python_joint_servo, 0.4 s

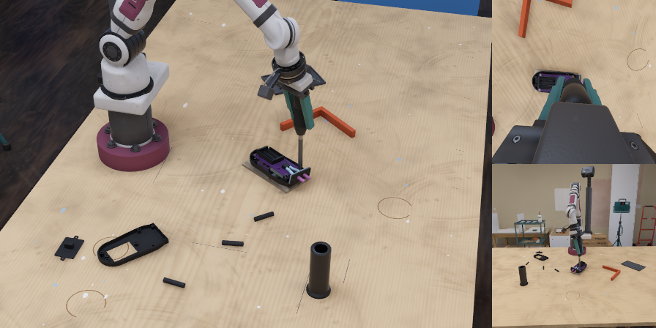R joints 9 23 108 8 52 -96, 407 -4 161, 15 23 -96, 85 -52 1, 32. Camera 686 -1460 1160, -21 77 -60, 96 26 -1
arm.servo_j([0.161, 0.397, 1.889, 0.137, 0.900, -1.680])
arm.gripper.move(0.032)

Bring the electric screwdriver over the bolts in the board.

arm.servo_j([0.162, 0.391, 1.885, 0.131, 0.910, -1.679])
arm.gripper.move(0.023)
